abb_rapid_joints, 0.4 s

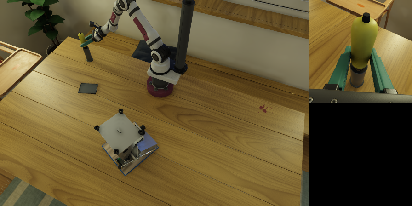R joints 108 43 105 97 51 20, -18 -564 149, 44 -76 -48, -87 -50 0, 33. Camera 768 315 1054, -51 -23 -83, -41 91 -1
MoveAbsJ [108.5,43.1,105.4,96.6,51.4,20.4], vmax, fine, tool0;
g_MoveTo 33.3;

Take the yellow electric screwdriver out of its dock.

MoveAbsJ [108.5,36.7,105.6,91.0,49.3,29.6], vmax, fine, tool0;
g_MoveTo 0.0;
